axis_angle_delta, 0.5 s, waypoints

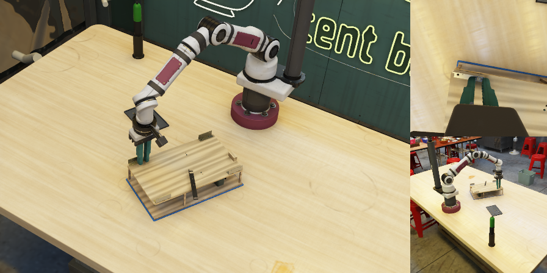R 481 -140 81, -6 -9 -99, -92 38 2, 11. Camera 1498 624 1301, -66 -36 -66, -52 85 5

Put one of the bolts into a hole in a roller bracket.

position: 0.0 0.2 0.6; rotation: 0.94 0.12 -0.32 0.2; gripper: 1.1
